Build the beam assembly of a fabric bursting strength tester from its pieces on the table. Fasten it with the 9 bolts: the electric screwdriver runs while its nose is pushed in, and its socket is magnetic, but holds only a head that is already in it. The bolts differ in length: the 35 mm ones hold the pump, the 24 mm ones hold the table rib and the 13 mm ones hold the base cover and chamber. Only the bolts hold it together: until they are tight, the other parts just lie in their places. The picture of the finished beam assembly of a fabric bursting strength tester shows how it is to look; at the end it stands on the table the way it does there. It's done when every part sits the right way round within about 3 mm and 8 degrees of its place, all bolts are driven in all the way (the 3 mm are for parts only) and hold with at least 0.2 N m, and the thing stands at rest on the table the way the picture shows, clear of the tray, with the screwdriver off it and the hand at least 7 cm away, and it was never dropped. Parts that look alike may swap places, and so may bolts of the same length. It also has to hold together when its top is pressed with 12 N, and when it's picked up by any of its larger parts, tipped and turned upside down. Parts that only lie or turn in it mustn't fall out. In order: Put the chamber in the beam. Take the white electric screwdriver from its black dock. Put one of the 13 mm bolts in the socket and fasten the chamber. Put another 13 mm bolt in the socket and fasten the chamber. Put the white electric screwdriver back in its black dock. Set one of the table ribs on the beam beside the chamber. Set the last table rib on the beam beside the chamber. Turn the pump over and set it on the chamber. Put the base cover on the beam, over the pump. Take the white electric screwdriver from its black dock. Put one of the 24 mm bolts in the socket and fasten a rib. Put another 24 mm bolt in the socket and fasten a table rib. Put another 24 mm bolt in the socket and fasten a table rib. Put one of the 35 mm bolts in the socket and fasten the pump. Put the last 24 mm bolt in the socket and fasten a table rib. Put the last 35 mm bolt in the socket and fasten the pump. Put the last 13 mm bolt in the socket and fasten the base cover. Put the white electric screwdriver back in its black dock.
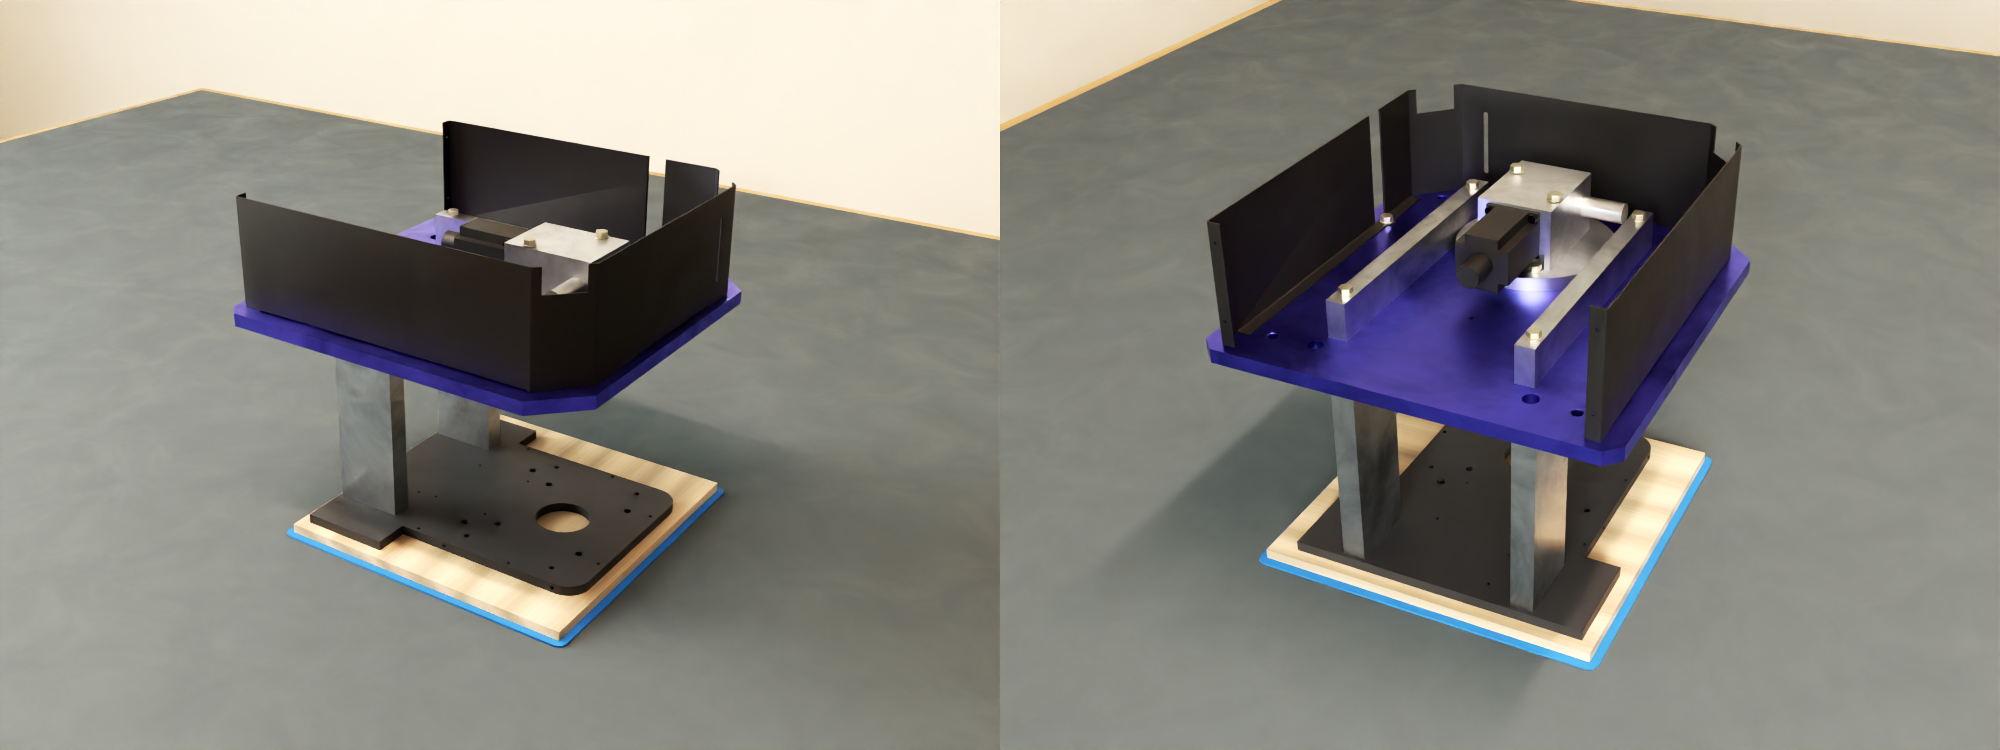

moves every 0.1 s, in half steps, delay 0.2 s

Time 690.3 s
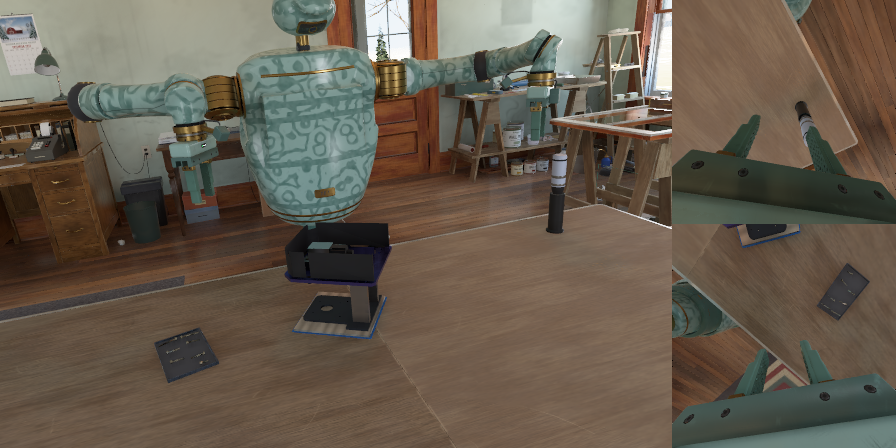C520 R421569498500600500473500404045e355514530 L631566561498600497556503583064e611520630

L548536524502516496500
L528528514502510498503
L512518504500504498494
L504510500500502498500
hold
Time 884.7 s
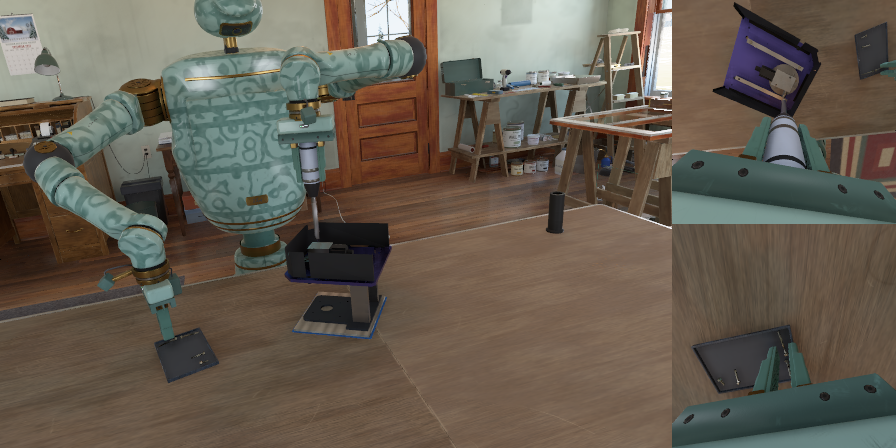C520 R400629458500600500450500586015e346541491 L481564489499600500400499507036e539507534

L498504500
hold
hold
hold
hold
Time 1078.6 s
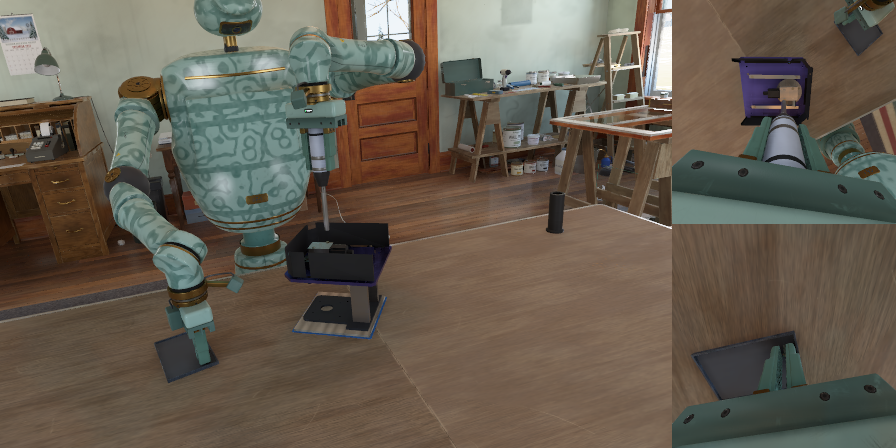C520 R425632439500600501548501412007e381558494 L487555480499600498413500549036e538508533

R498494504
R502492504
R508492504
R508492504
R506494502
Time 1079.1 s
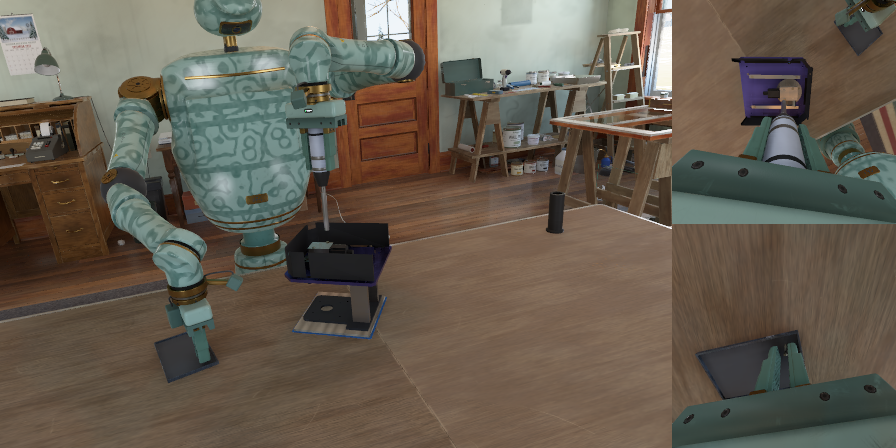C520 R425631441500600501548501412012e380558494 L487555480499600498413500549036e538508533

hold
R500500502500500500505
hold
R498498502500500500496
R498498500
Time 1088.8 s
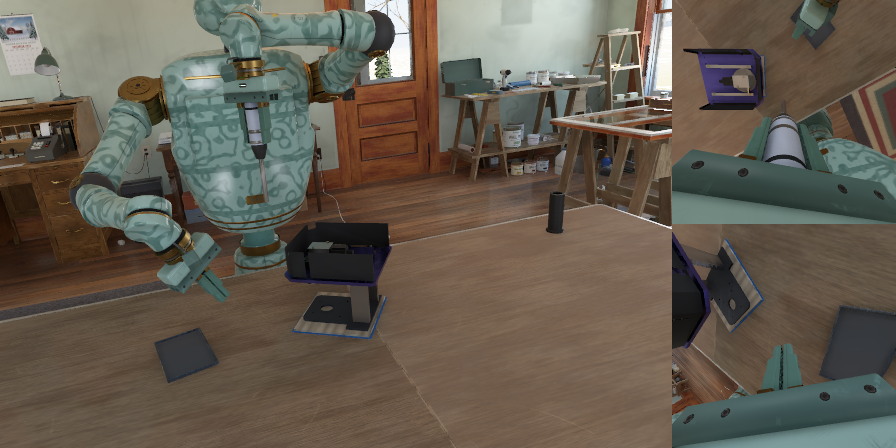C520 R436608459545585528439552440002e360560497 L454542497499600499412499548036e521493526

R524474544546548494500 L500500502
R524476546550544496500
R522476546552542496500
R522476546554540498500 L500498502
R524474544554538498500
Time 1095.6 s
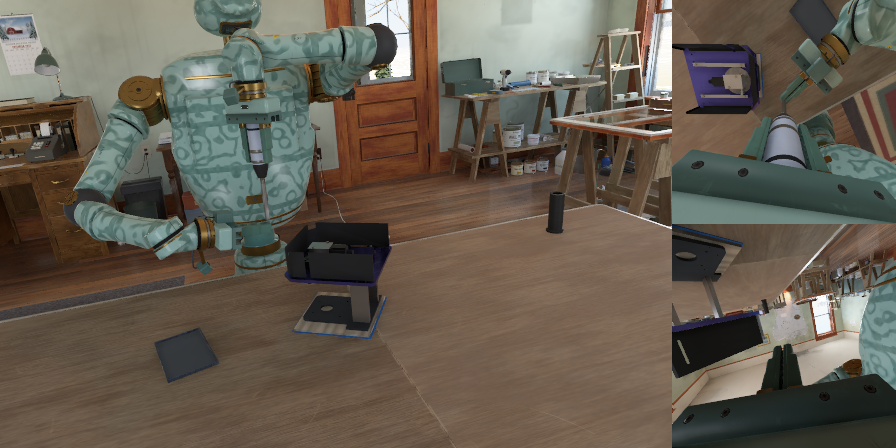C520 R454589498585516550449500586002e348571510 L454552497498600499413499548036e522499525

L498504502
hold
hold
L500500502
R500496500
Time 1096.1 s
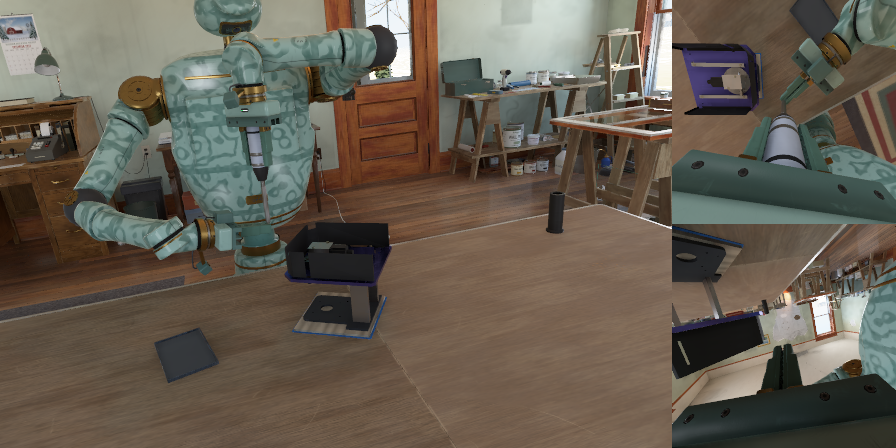C520 R454589498585516550449500586002e348571510 L454553497499600499413499548036e522500525

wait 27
L500504502
L500510502
L500512500
L498510500
hold
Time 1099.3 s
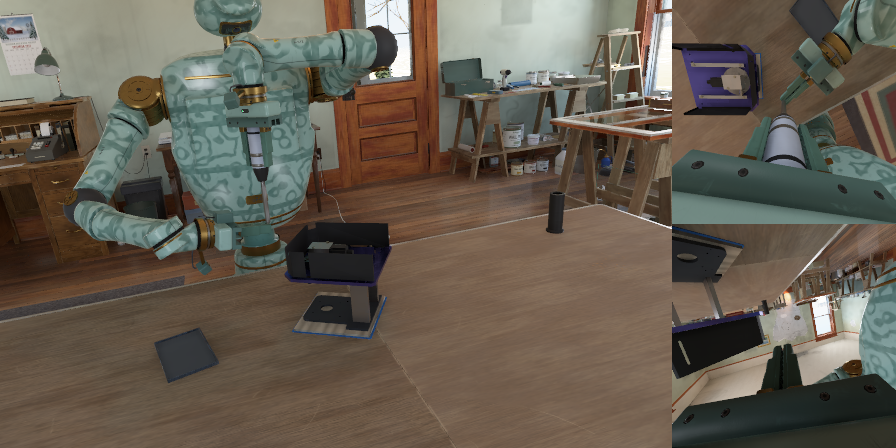C520 R454590498585517550449500586002e348571510 L454554497498600499413499548036e522501524

L496504500
hold
hold
L498500502
L500494504
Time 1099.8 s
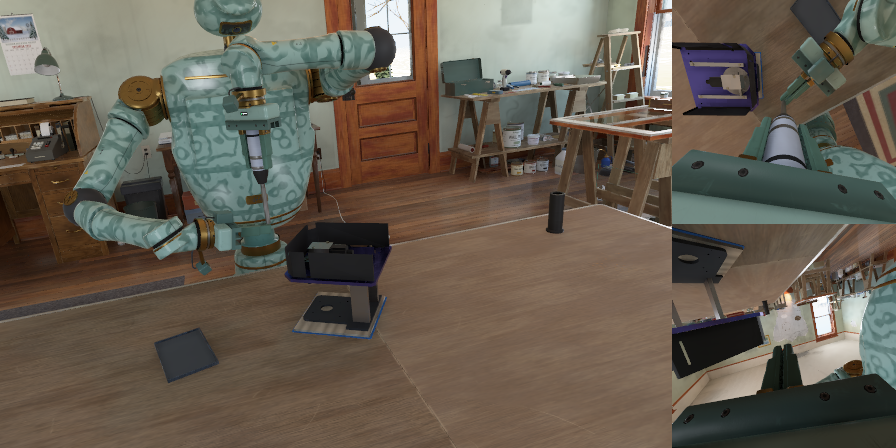C520 R454590498585517550450500586002e348571510 L453555497500600500412500548036e521501524

L500494504
R500496502
hold
hold
hold
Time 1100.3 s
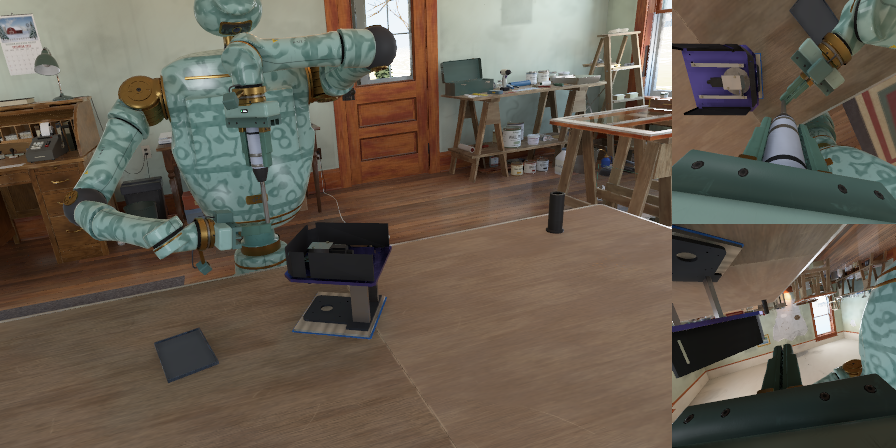C520 R454589498585516550449500586001e348571510 L454554497499600499413500548036e522500524

hold
hold
hold
hold
hold
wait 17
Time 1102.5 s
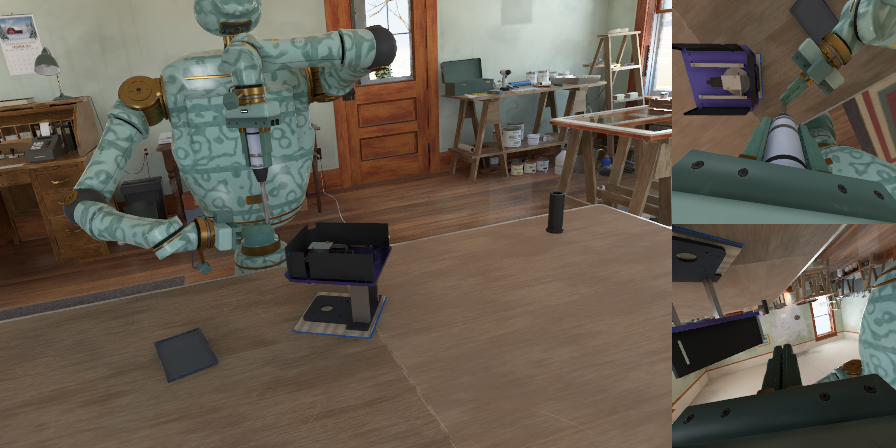C520 R454589498585516550449500586001e348571510 L454554497499600499413500548036e522500524

hold
hold
hold
R500498502500500500517
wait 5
R500500500
hold
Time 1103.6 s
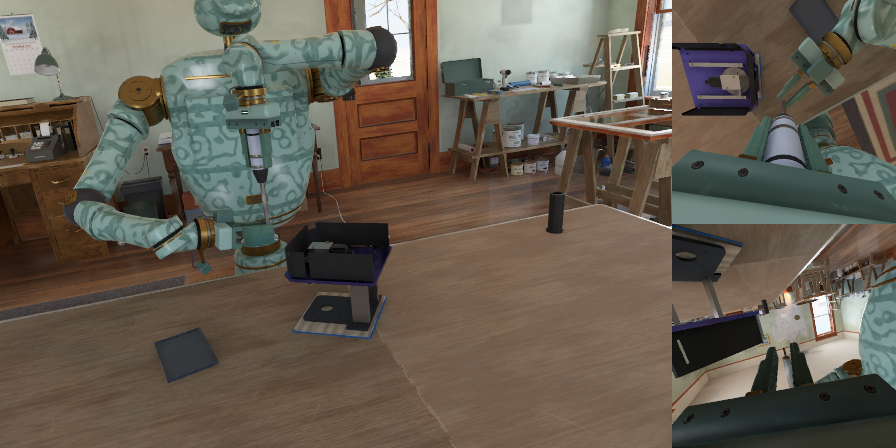C520 R454589498585516550449500586018e348571510 L453554497498600499413499548036e522501524

hold
hold
hold
hold
hold
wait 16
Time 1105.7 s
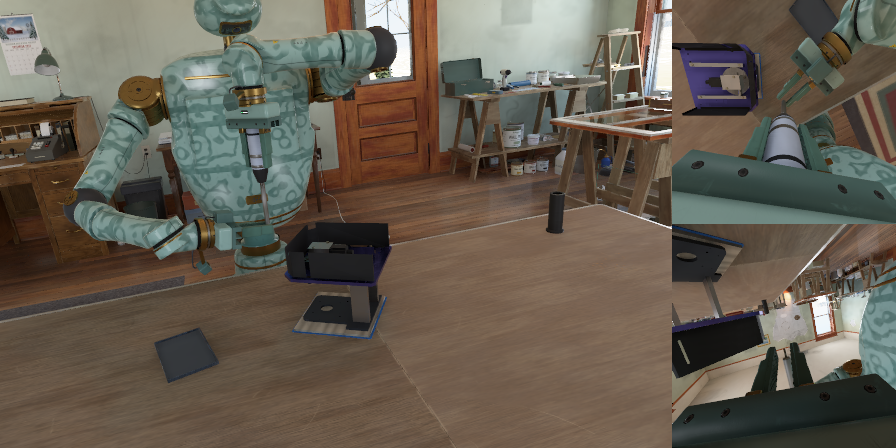C520 R454589498585516550449500586018e348571510 L453554497498600499413499548036e522501524

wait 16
R498498500 L500494502
R494498498 L500490500500502500500
R488496494 L502482496500504500500
R478496490498500500500 L508468488500508498500
R466494486492500504500 L516458476500516498500
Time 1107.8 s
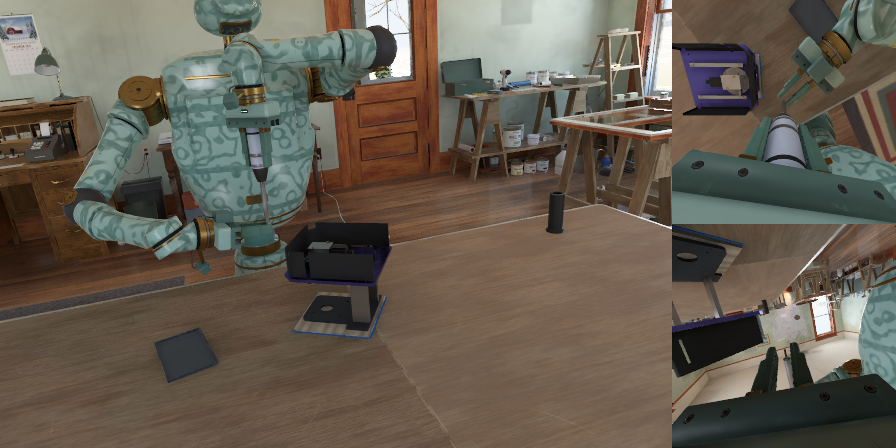C520 R453589497585516550449500586018e347570509 L454553497498600499413499550036e522500525

R454490486484498510500 L528454458500522500500e504498502
R440488486476496518500 L538458444500526500500
R428486488466494524500 L546472434498530500500
R418484490460490528500 L548486428498532500500
R414482490458488530500 L550498422498532500500
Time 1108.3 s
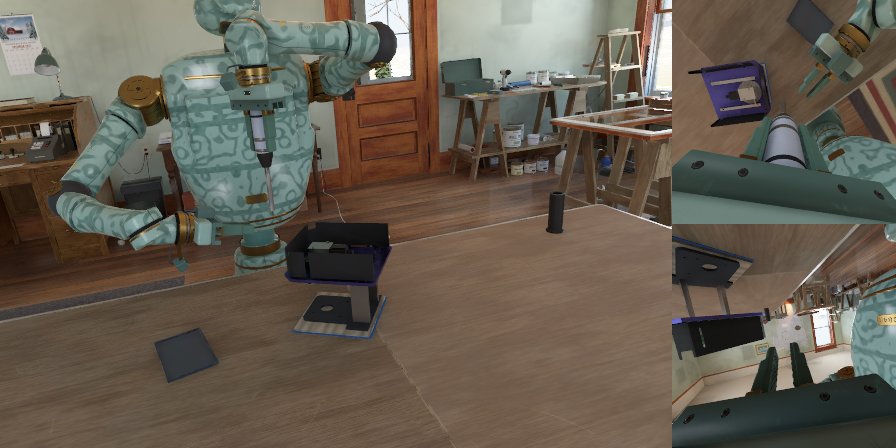C520 R441587493582532548448507585018e335561508 L461543486499600500424499565036e522499525

R412482490458486530500 L548508422498532498500
R412480492460484532500 L544522430498532498500
R412478492462482534500 L538536440498528500500
R414478490462482534500 L528546456498522500500
R412478490464480534500 L516548472498516498500
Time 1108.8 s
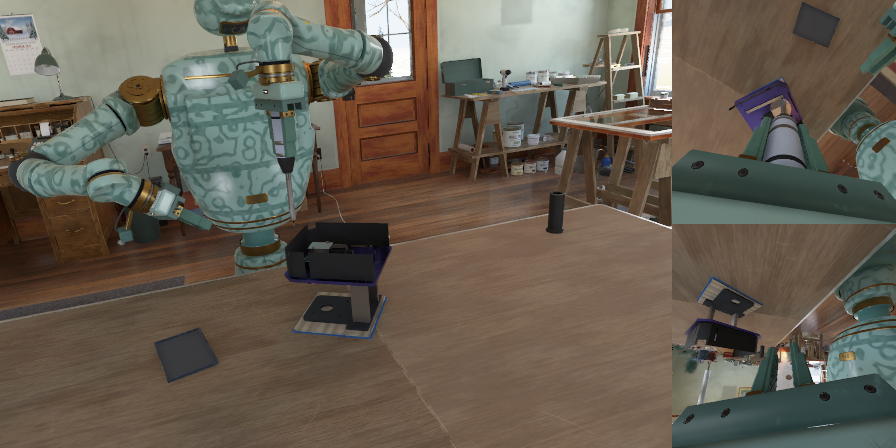C520 R414581490559573534432522570018e321542509 L475547464498600500449499586036e518509521

R408478492466478536500 L506544488498510498500e496542494
R406476492466478538500 L500540498
R406474492468476540500 L500534502
R412474492472476538500 L500524502
R422476492476480534500 L500516502
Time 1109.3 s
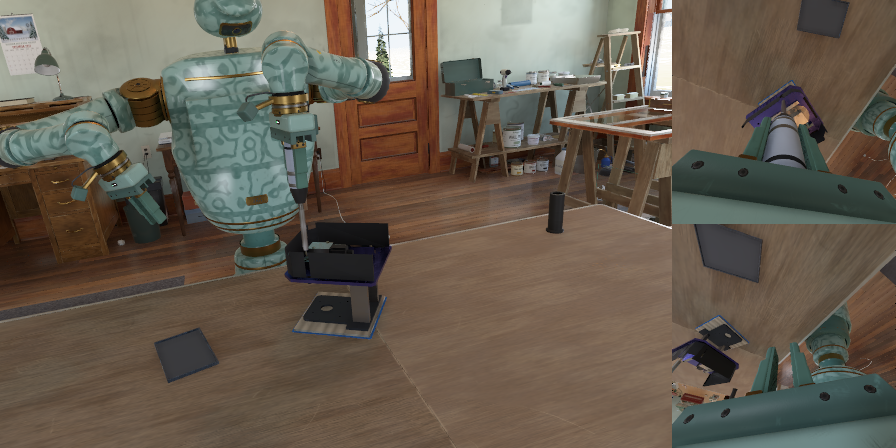C520 R392575487529594516415517550018e313530513 L477558460499600499456500590036e517519520

R436478494482484530500 L500508502
R456484498488488522500 L500504502
R476492500494492512500 L500502502
R488496500498496506500
hold
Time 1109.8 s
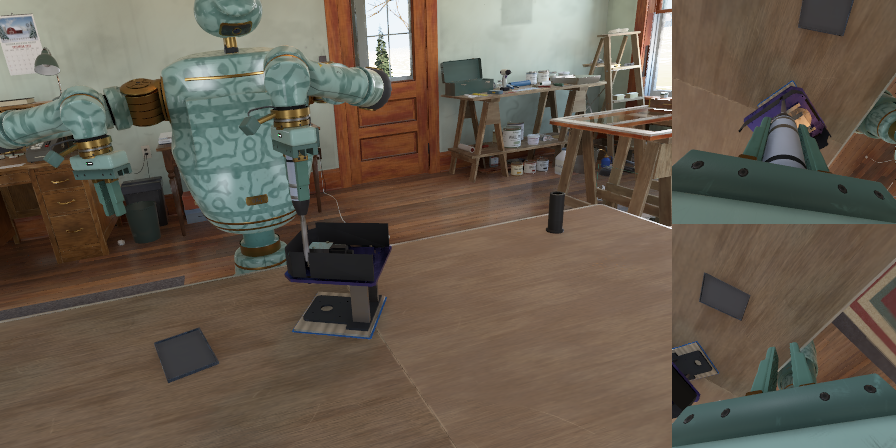C520 R375570485502600500406502535018e310525517 L477563460499600499456500590036e517521520

hold
hold
hold
hold
hold
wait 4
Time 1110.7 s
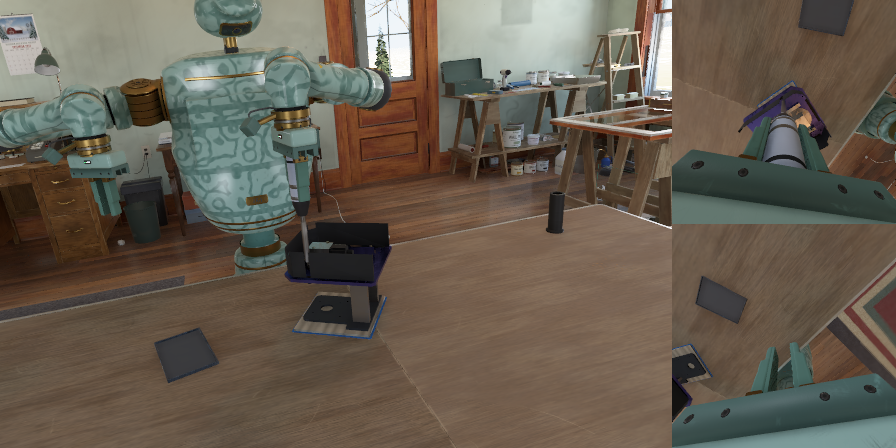C520 R374569485501600500406501534018e310525517 L477563460499600499456500590036e517521520

hold
hold
hold
hold
hold
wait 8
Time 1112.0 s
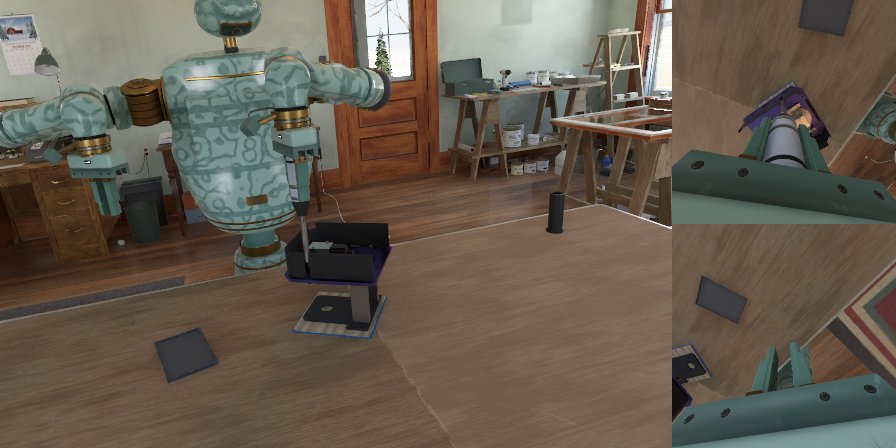C520 R374569485501600500406501534018e310525517 L477563460499600499456500590036e517521520

hold
hold
hold
hold
hold
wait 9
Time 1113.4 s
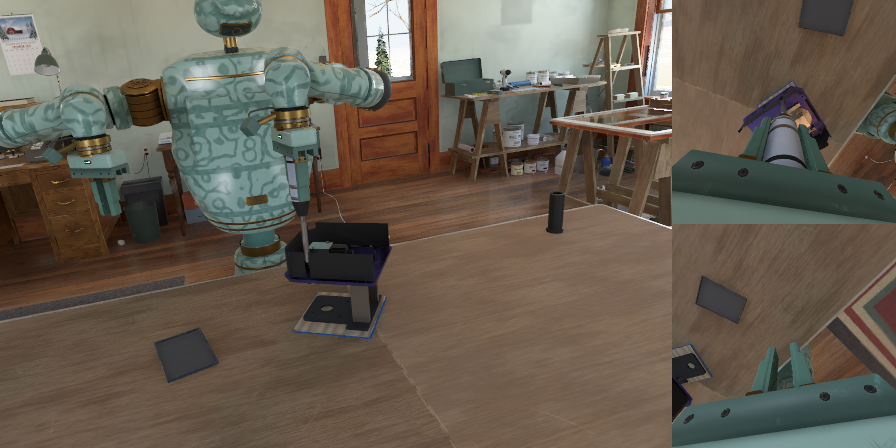C520 R374569485501600500406501534018e310525517 L477563460499600499456500590036e517521520

hold
hold
hold
hold
hold
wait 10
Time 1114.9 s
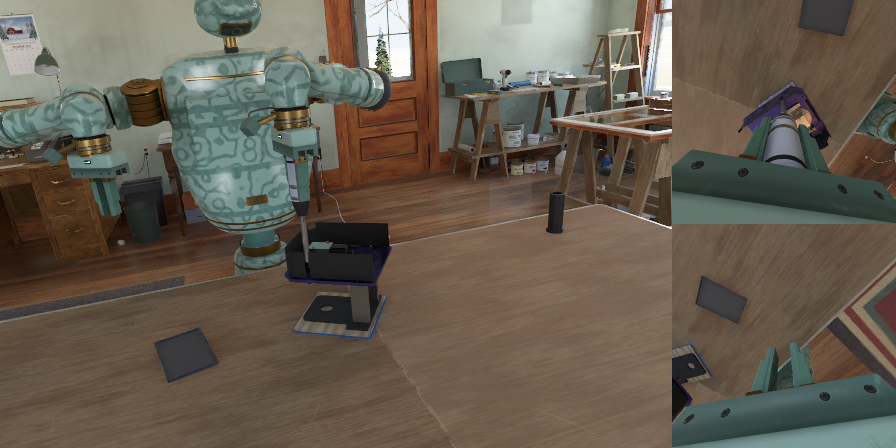C520 R374569485501600500406501534018e310525517 L477563460499600499456500590036e517521520

hold
hold
hold
hold
hold
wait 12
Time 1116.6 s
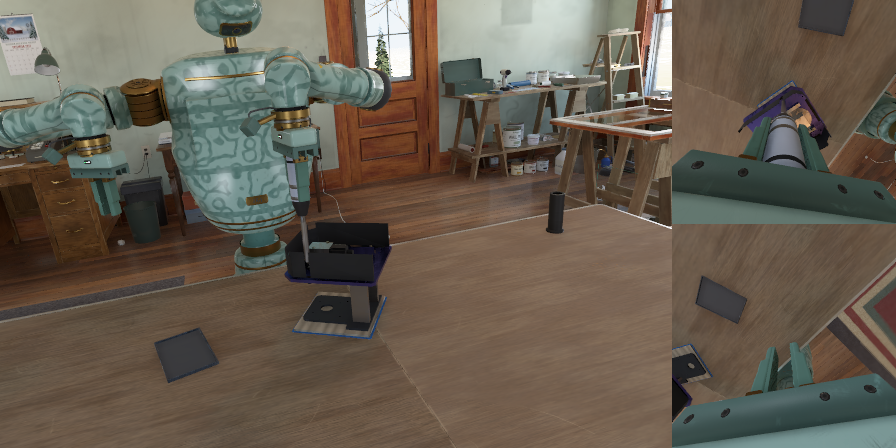C520 R374569485501600500406501534018e310525517 L477563460499600499456500590036e517521520

hold
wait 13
L500500500
L502504500
L502508500
L500508500
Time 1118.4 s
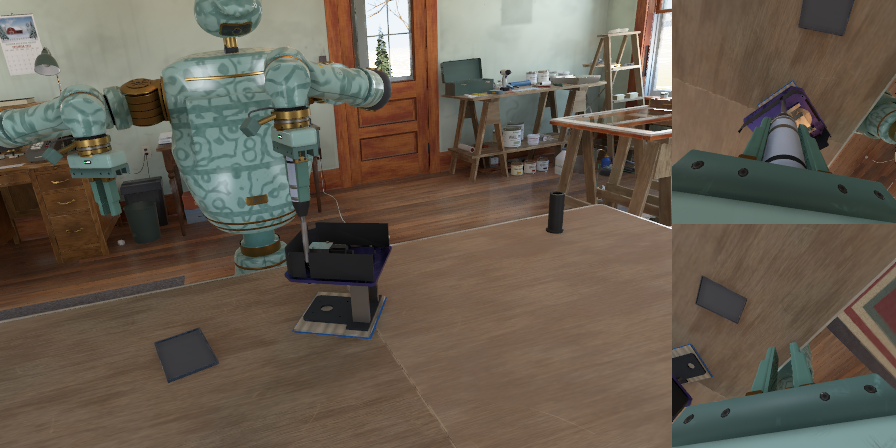C520 R374569485501600500406501534018e310525517 L477564460499600499456500590036e517521520

L500506498
L500504498
L498502500
L498502500
L498504500
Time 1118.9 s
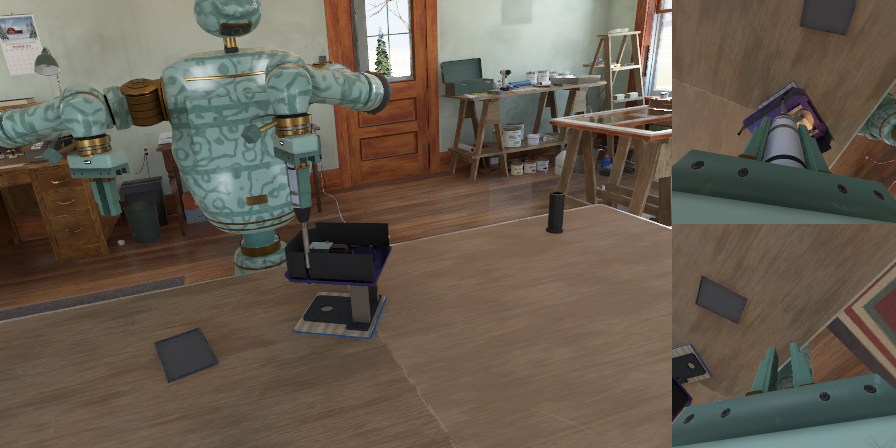C520 R374569485501600500406501534018e310525517 L477566459499600499456500590036e517523520

L500504502
L500504502
hold
hold
hold
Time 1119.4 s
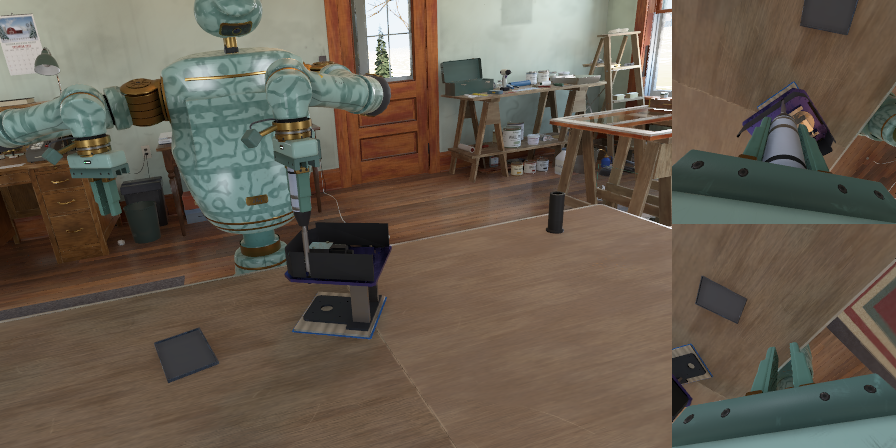C520 R374569485501600500406501534018e310525517 L477568459499600499456500590036e517524520

L500498502
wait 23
L500498500
L500500500
L498502502
L500502502
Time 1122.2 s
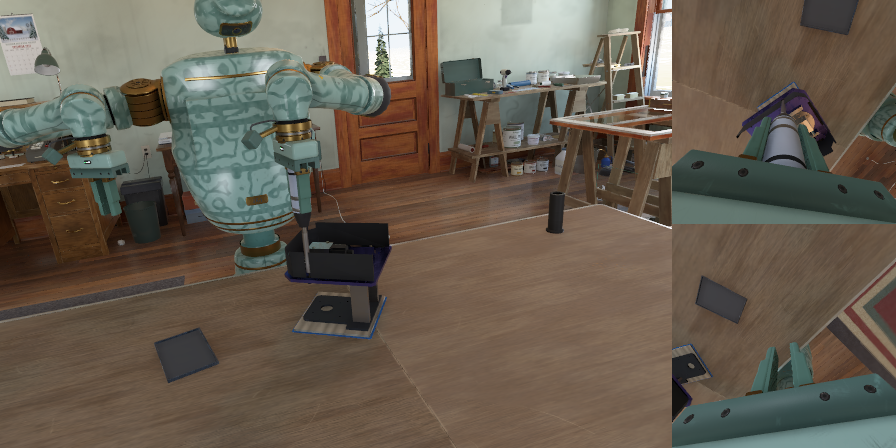C520 R374569485501600500406501534018e310525517 L477568459499600499456500590036e517524520

L500502500
L500500500
hold
hold
hold
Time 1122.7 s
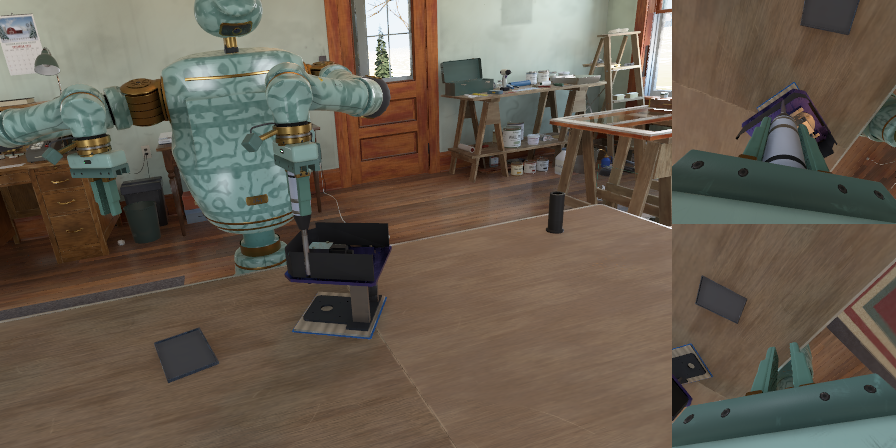C520 R374569485501600500406501534018e310525517 L477569459499600499456500590036e516525520

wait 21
L500500502
L500502502
L500506500
L500510500
L500510500
L500510500
L502510500
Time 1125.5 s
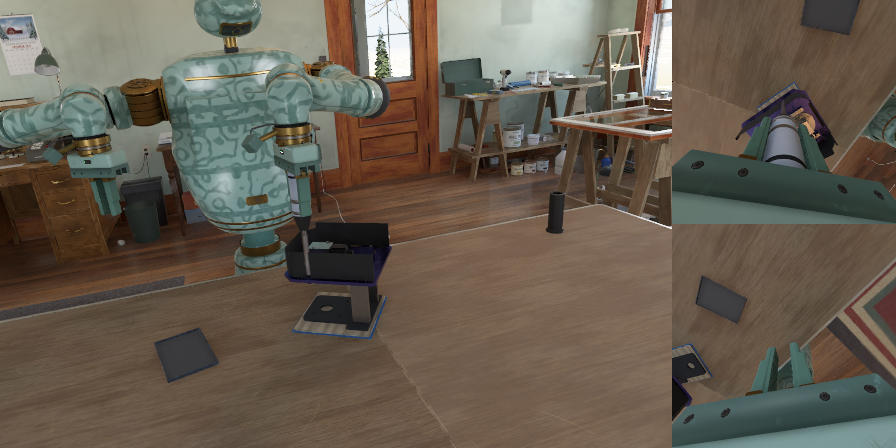C520 R374569485501600500406501534018e310525517 L477570459499600499456500590036e516526520

hold
hold
hold
hold
hold
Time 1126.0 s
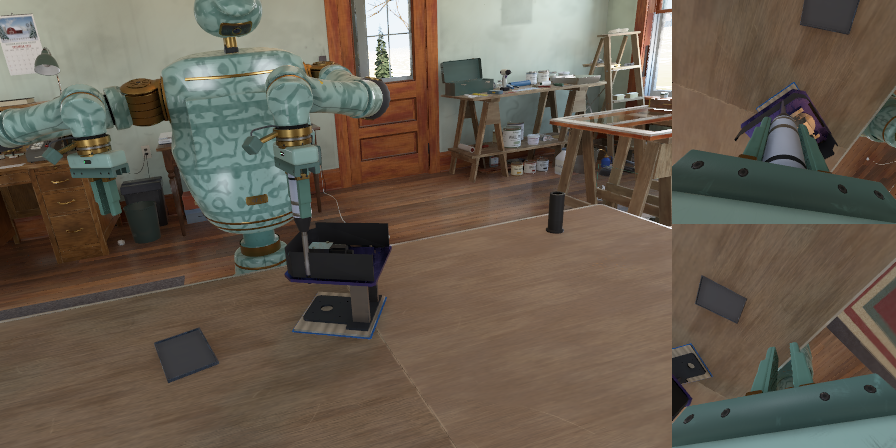C520 R374569485501600500406501534018e310525517 L477570459498600499456500590036e516526520

hold
hold
hold
L502508500
hold
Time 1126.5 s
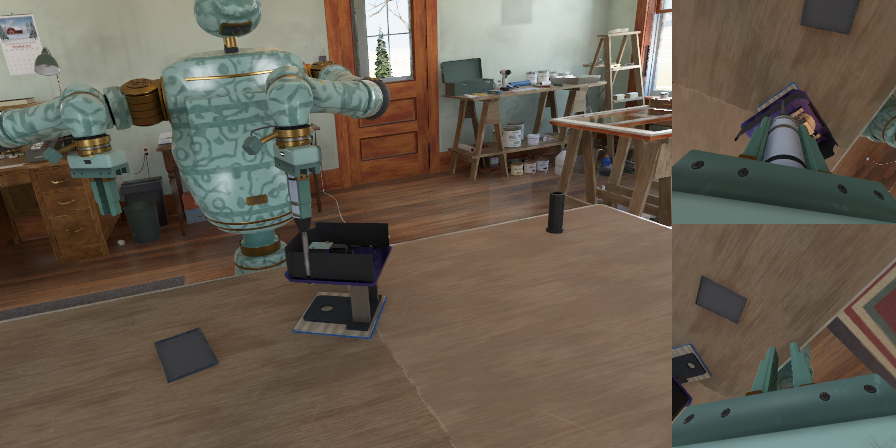C520 R374569485501600500406501534018e310525517 L477570459498600499456500590036e516526520

hold
hold
L500508500
hold
hold
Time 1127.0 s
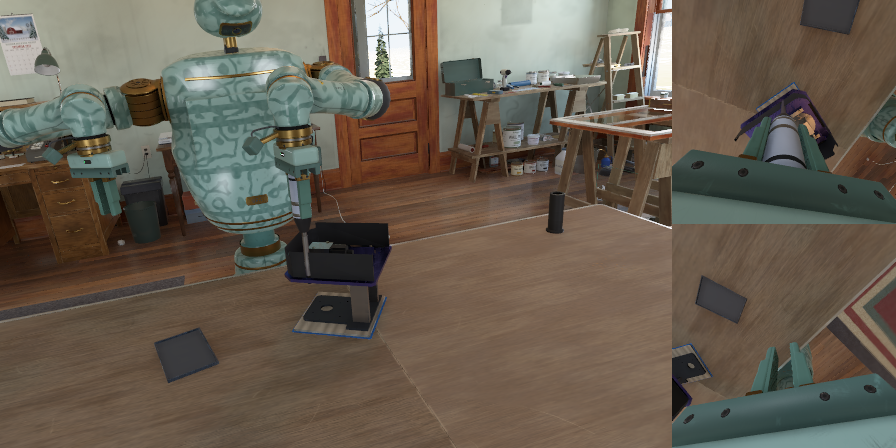C520 R374569485501600500406501534018e310525517 L477571459498600499456500590036e516526520

hold
hold
hold
L500508500
hold
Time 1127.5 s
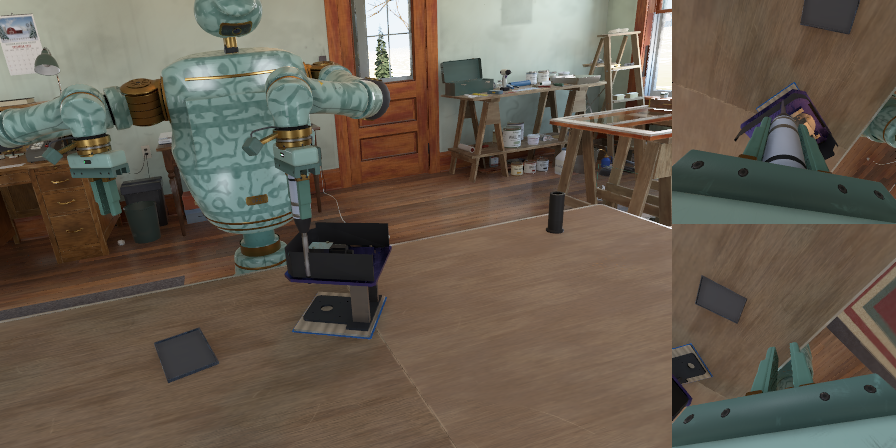C520 R374569485501600500406501534018e310525517 L477571459498600499456500590036e516526520

hold
hold
L500508502
hold
L502508500
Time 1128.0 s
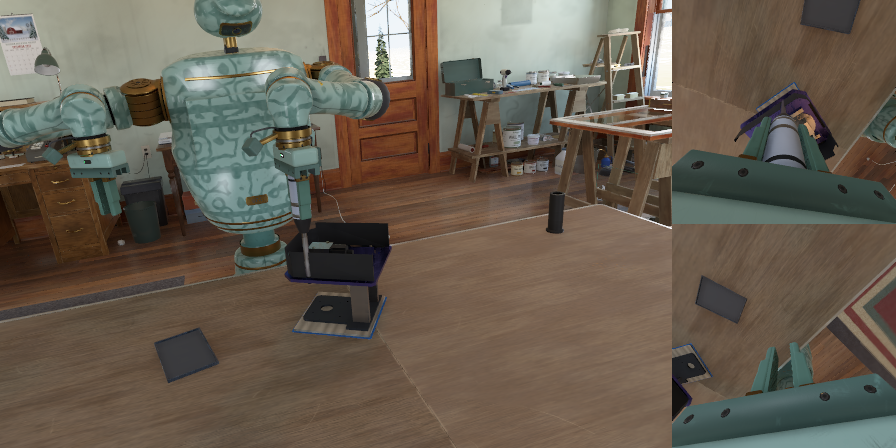C520 R374569485501600500406501534018e310525517 L477571459499600499456500590036e516526520

hold
hold
hold
hold
L502508500
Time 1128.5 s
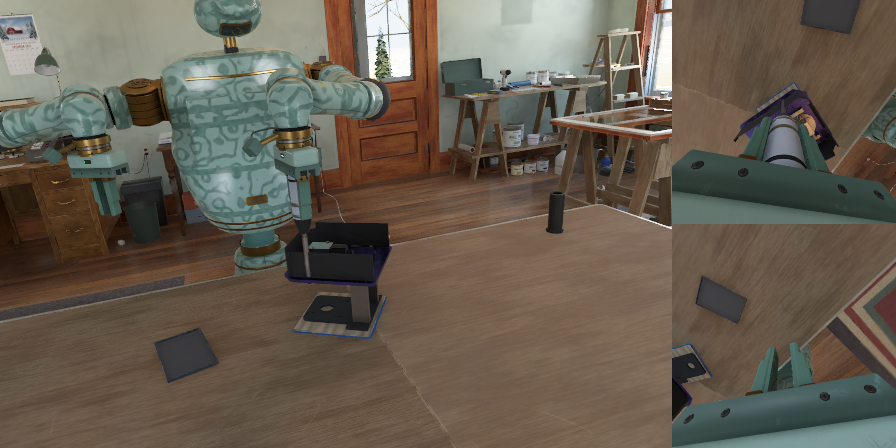C520 R374569485501600500406501534018e310525517 L477571459498600499456500590036e517526520

hold
L502508500
hold
hold
hold
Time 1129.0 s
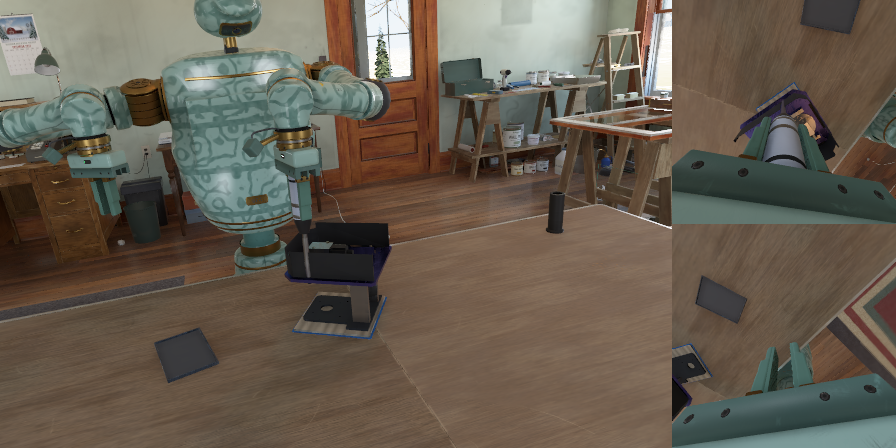C520 R374569485501600500406501534018e310525517 L477571459498600499456500590036e517527520

hold
hold
hold
hold
hold
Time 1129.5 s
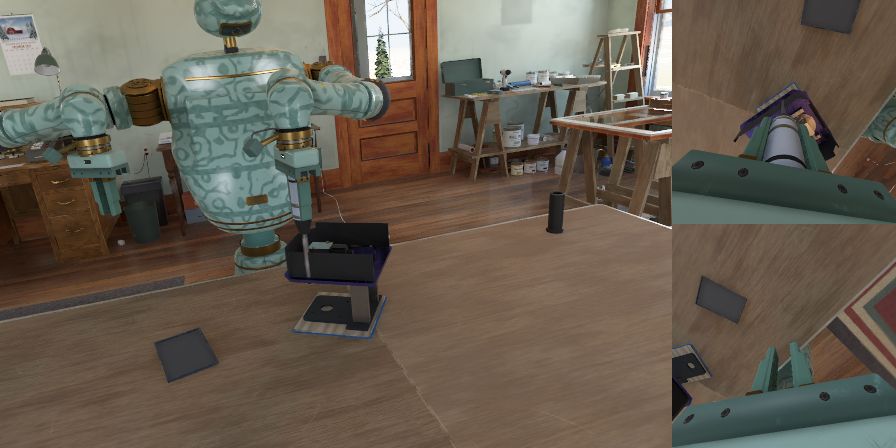C520 R374569485501600500406501534018e310525517 L477571459498600499456500590036e517527520

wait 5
L500506500
L500500500
L500488500
L502474502
L502454502
L502438504
L500438506
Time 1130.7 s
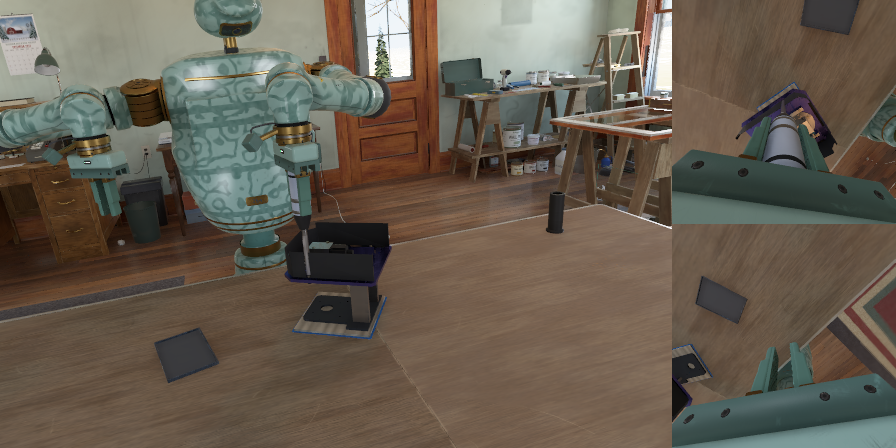C520 R374569485501600500406501534018e310525517 L477564459499600499456500590036e517523520

L500450504
L500464502
L500482502
hold
hold
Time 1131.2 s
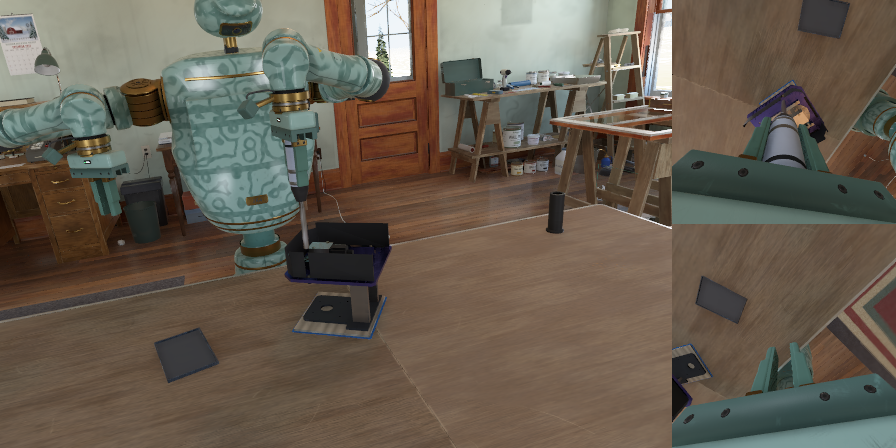C520 R374569485501600500406501534018e310525517 L477555460499600499456500590036e517516520

hold
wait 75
L502492502
L504486504
L514480512500498500500
L530474524500496500500
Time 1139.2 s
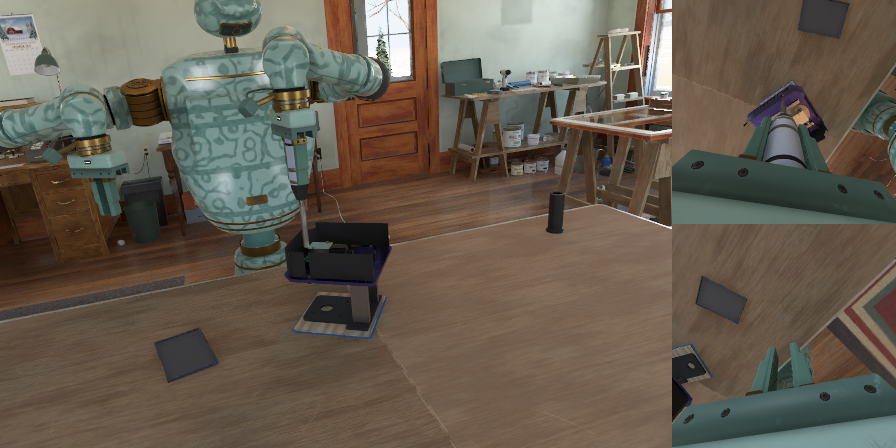C520 R374569485501600500406501534018e310525517 L478554460499600499456500590036e517515520

L550470536500492500500
L564472548502490500500
L574478554502490500500
L580488558502490500500
L582494560502490502500
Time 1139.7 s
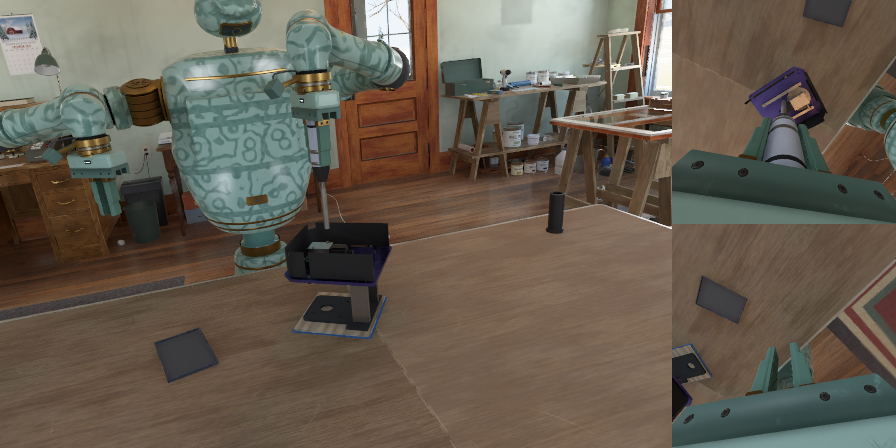C520 R374569485501600500406501534018e310525517 L492548470499600499450501587036e533511528

L584496562500490500500e574508564
L584498562502490500500
L584504560502490500500
L580504558502490500500
L578504558502490500500
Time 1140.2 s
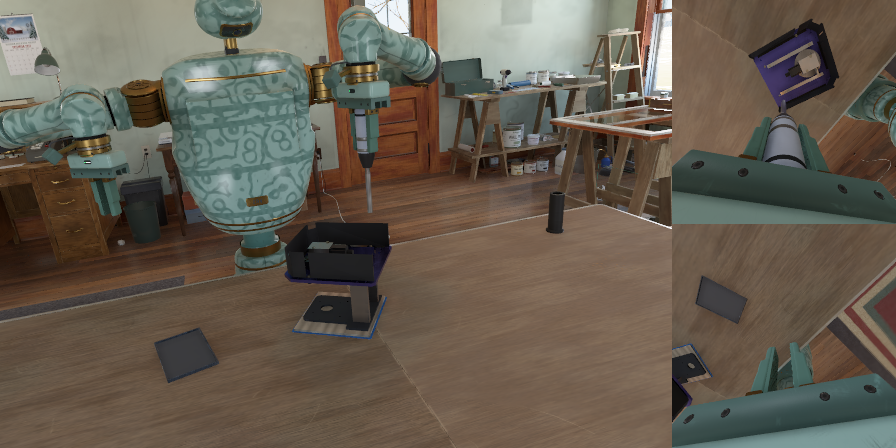C520 R374569485501600500406501534018e310525516 L515548486499600499442500581036e553513546

L580506558500490500500
L582508558500490500500
L582508560502490500500
L580508562502490500500
L580510562500490500500
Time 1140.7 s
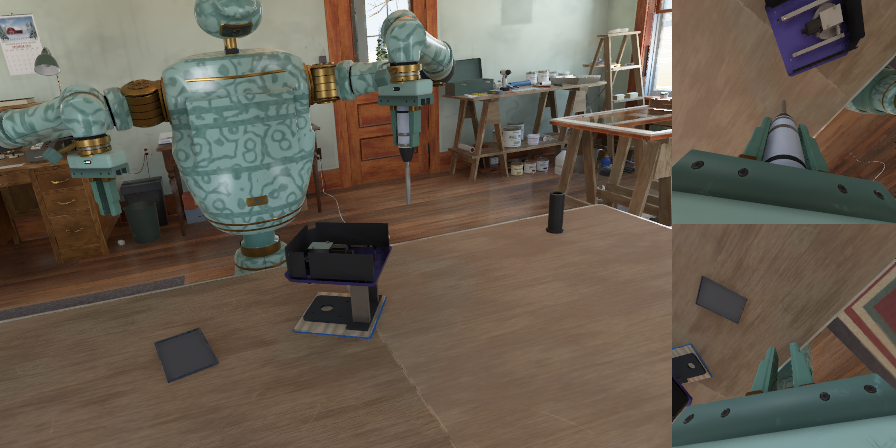C520 R374569485501600500406501534018e310525516 L539551503498600499434500575036e564515568

L580510562500488500500
L580510560502488498500
L580508558502490498500
L580510558500490500500
L580512556500490500500
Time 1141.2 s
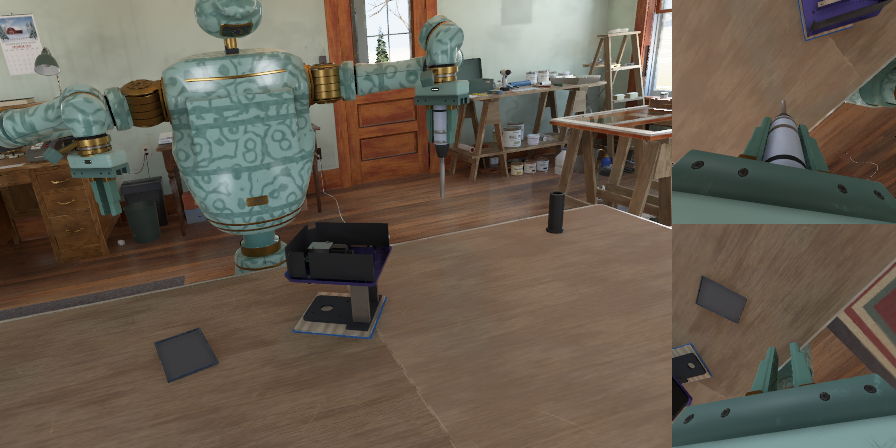C520 R374569485501600500406501534018e310525516 L559554518499600499427500569036e568518589

L582512556500490500500
L582512556500490500500
L580512558500490498500
L580512560500490498500
L580514560500490500500
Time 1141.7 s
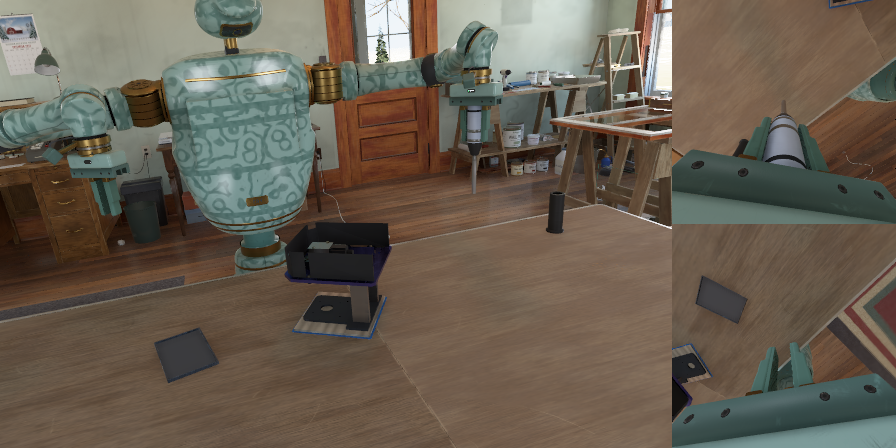C520 R374569485501600500406501534018e310525516 L582558534498600498421500561036e568518604

L580514560500490498500
L578514560502490498500
L578512560502490498500
L570512554500490498500
L562510548500490500500
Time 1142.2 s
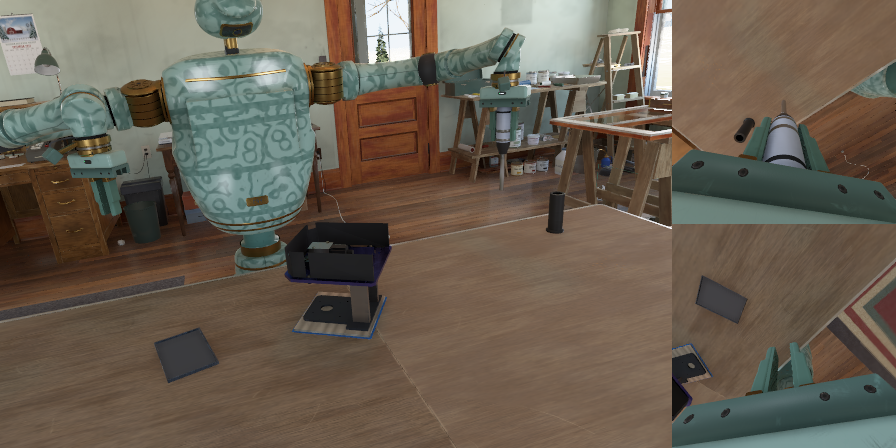C520 R374569485501600500406501534018e310525516 L604563550499600499416499554036e567518611

L546506536500494500500
L530502522500496498500
L514500510
L504498504
hold
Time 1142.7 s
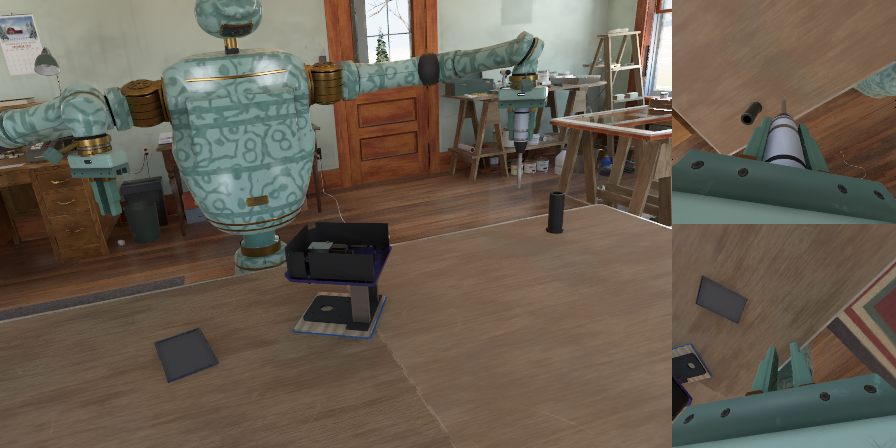C520 R374569485501600500406501534018e310525516 L616565558499600498413500549036e566518612

L498496500
hold
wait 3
B500503500
B500511500
B500522500
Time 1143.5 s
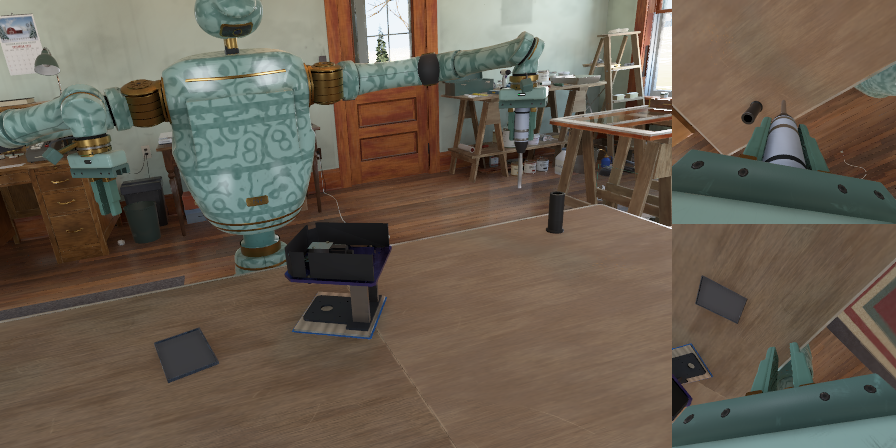C520 R374569485501600500406501534018e310525517 L616565559499600499413500549036e567518612

B500532500
B500539501
B500541501
B500540500
B500534500
